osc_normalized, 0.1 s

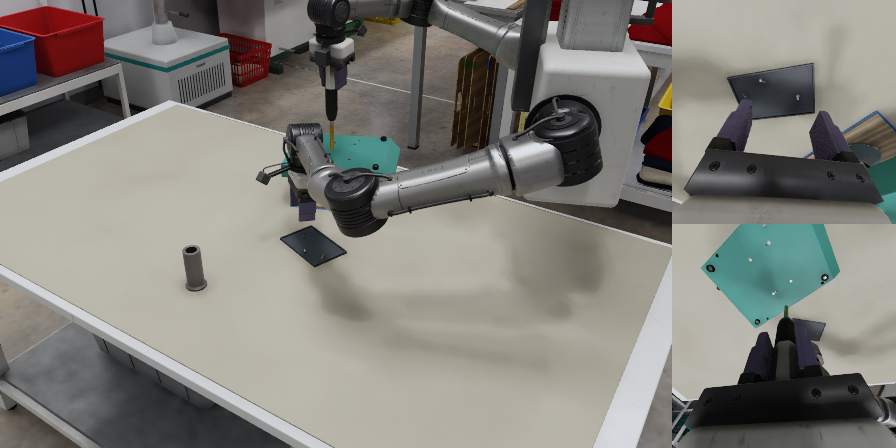R 527 -182 351, -4 -10 -99, -92 38 0, 28. L 568 7 101, 4 9 -100, 47 -88 -6, 72. Base. Camera 228 1299 899, 17 -83 -53, -98 -19 -1

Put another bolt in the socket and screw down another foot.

[0.000, 0.000, 0.000, 0.000, 0.000, 0.000, 1.00, 0.042, -0.041, -0.062, -0.019, 0.050, -0.259, 0.22, 0.000, 0.000, 0.000]
